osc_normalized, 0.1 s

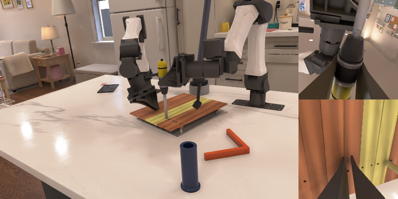R 372 6 55, 0 39 -92, 1 92 39, 9. L 417 80 176, 30 -96 0, 96 30 1, 32. Camera 1110 585 411, -73 -60 -32, -61 79 -10

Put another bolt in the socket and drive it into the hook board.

[0.000, 0.000, 0.000, 0.000, 0.000, 0.000, 0.75, -0.002, 0.000, -0.002, 0.000, 0.000, 0.000, 0.29]
